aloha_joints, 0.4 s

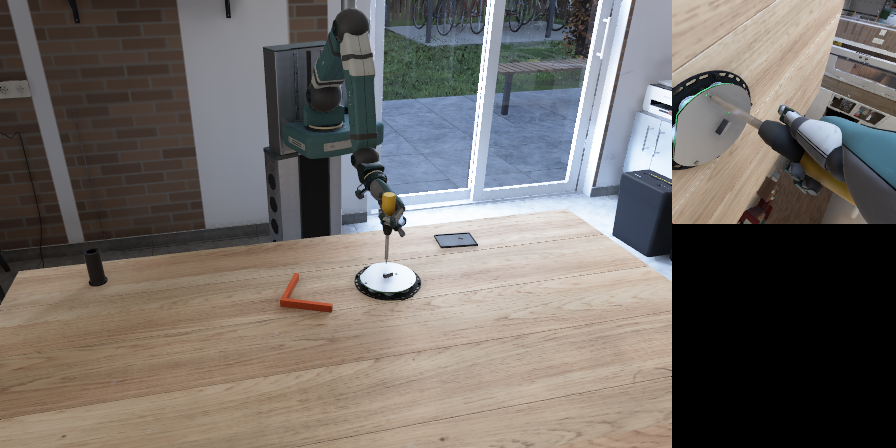R joints 13 39 128 -51 -82, 596 -152 146, 53 -73 -44, 75 64 -17, 0, tips 64 97 79, 22 33 73, 4 30 70. Torso joints 648. Base. Camera 1623 -928 803, -76 47 -45, 53 85 -1
[0.220, 0.689, 2.241, -0.896, -1.429, 0.00, 0.064, 0.097, 0.079, 0.022, 0.033, 0.073, 0.004, 0.030, 0.070, 0.648, 0.000, 0.000, 0.000]

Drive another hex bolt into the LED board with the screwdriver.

[0.220, 0.694, 2.240, -0.897, -1.426, 0.00, 0.065, 0.096, 0.080, 0.022, 0.034, 0.065, 0.005, 0.036, 0.059, 0.648, 0.000, 0.000, 0.000]
